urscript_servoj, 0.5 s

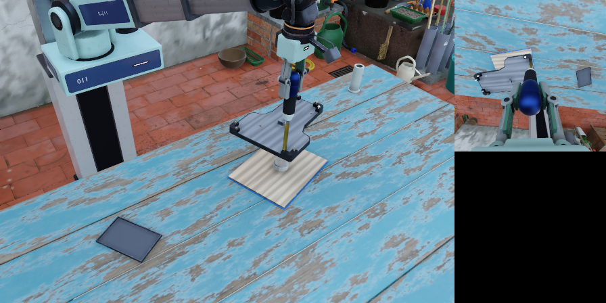R joints -20 106 165 165 0 -107 10, 758 262 390, -2 0 -100, 19 -98 0, 34. Torso joints 665. Base. Camera 1347 -304 878, -64 42 -65, 55 83 0
servoj([-0.3513, 1.8550, 0.165, 0.165, 0.0085, -1.8694, 0.1659])
rq_move(165)
set_torso([0.665])
set_base([0.000, 0.000, 0.0000])

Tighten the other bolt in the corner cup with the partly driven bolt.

servoj([-0.3502, 1.8488, 0.167, 0.167, 0.0070, -1.8727, 0.1648])
rq_move(255)
